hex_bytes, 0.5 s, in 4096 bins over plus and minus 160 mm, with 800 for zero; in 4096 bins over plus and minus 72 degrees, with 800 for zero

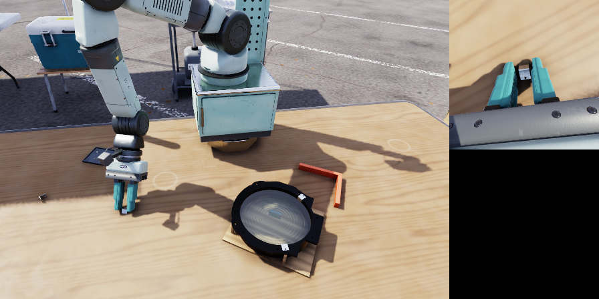R -257 573 479, -8 81 -58, -99 0 13, 24. Camera 591, 1 62 79, 100 -2 0

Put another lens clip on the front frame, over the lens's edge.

8017FF7F8800800800E27
